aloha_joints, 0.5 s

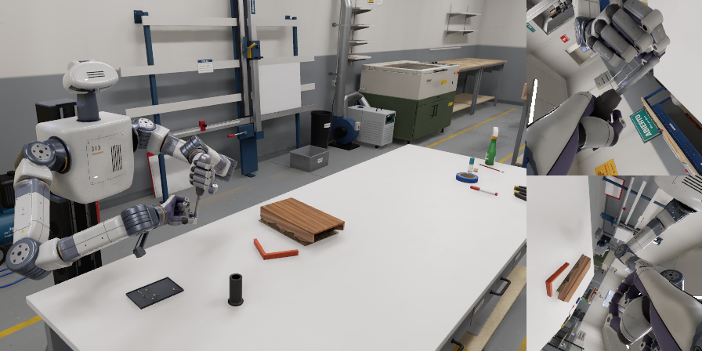R joints 44 33 -34 96 115 -65 -137, 564 -34 236, 59 77 -24, -80 60 0, 0, tips 19 40 106, 19 53 108, 7 45 66, -10 42 59, -22 41 53. L joints 65 26 -55 112 28 -52 -44, 635 -17 350, 98 -2 -17, 3 100 3, 0, tips 35 -64 103, 20 -39 67, 5 -37 67, -9 -31 65, -21 -29 64. Torso joints 630. Base. Camera 1391 -1005 815, -50 80 -33, 85 53 3
[1.141, 0.454, -0.958, 1.956, 0.485, -0.909, -0.769, 0.00, 0.035, -0.064, 0.103, 0.020, -0.039, 0.067, 0.005, -0.037, 0.067, -0.009, -0.031, 0.065, -0.021, -0.029, 0.064, 0.772, 0.581, -0.592, 1.678, 2.013, -1.135, -2.398, 0.00, 0.019, 0.040, 0.106, 0.019, 0.053, 0.108, 0.007, 0.045, 0.066, -0.010, 0.042, 0.059, -0.022, 0.041, 0.053, 0.630, 0.000, 0.000, 0.000]

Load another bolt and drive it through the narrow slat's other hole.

[1.165, 0.292, -0.991, 1.967, 0.164, -1.390, -0.556, 0.00, 0.034, -0.066, 0.102, 0.020, -0.045, 0.058, 0.005, -0.044, 0.060, -0.010, -0.041, 0.055, -0.022, -0.040, 0.048, 0.772, 0.581, -0.592, 1.679, 2.012, -1.135, -2.397, 0.00, 0.019, 0.042, 0.105, 0.020, 0.050, 0.106, 0.007, 0.045, 0.065, -0.010, 0.042, 0.059, -0.021, 0.041, 0.052, 0.630, 0.000, 0.000, 0.000]
